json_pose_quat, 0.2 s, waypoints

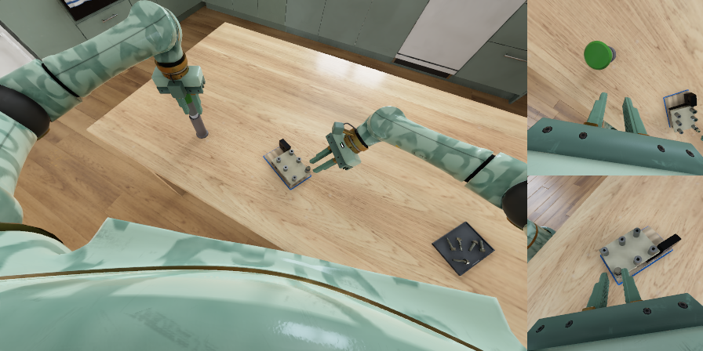R 458 -93 78, -23 60 -76, 91 40 4, 23. L 510 301 191, 0 0 -100, 19 -98 0, 29. Base. Camera 126 13 601, 45 9 -89, 19 -98 0
{"right": {"position": [0.458, -0.093, 0.078], "rotation": [0.276, -0.506, -0.791, -0.204], "gripper": 0.023}, "left": {"position": [0.510, 0.301, 0.191], "rotation": [0.002, 0.995, 0.096, 0.001], "gripper": 0.029}, "base": [0.000, 0.000, 0.000]}

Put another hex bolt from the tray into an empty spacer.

{"right": {"position": [0.448, -0.117, 0.085], "rotation": [0.240, -0.554, -0.773, -0.197]}}
